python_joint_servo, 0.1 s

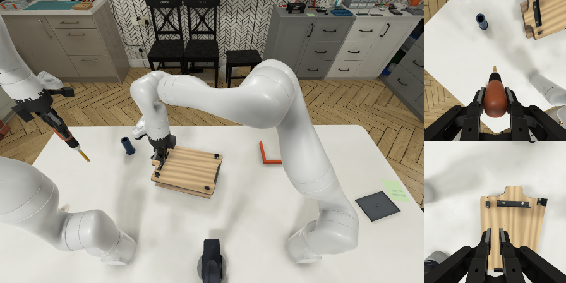R joints 61 39 4 68 -6 68 21, 347 186 968, -1 9 -100, 98 -22 -3, 14. L joints -10 2 19 94 0 85 64, 342 484 1125, -3 0 -100, -57 -82 2, 34. Camera -84 -1 1581, 63 -1 -77, -1 -100 0
right.servo_j([1.070, 0.688, 0.070, 1.190, -0.107, 1.191, 0.368])
right.gripper.move(0.014)
left.servo_j([-0.167, 0.029, 0.337, 1.649, 0.005, 1.489, 1.115])
left.gripper.move(0.034)

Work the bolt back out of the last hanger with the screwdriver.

right.servo_j([1.142, 0.797, 0.120, 0.981, -0.108, 1.348, 0.296])
right.gripper.move(0.015)
left.servo_j([-0.162, 0.028, 0.333, 1.647, 0.010, 1.491, 1.107])
left.gripper.move(0.000)
